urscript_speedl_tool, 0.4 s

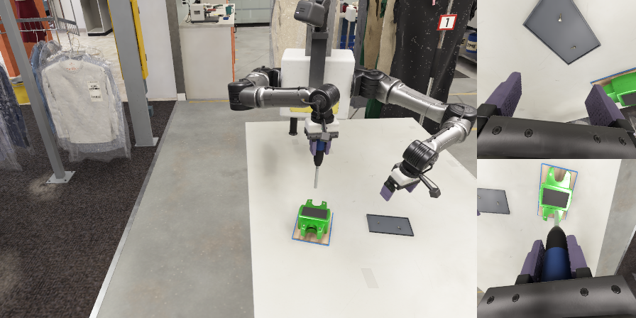R 243 562 1013, 0 100 0, -100 0 -8, 31. L 523 731 1011, -12 96 26, -90 1 -43, 94. Base. Camera 878, -1 50 86, 100 3 0

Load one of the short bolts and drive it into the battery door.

speedl(in_tool([0.003, 0.000, 0.002, 0.00, 0.00, 0.00]), a=5) # right
rq_move(255) # right
speedl(in_tool([0.027, 0.038, 0.023, -0.04, -0.10, -0.15]), a=5) # left
rq_move(0) # left
set_base([0.000, 0.000, 0.000])
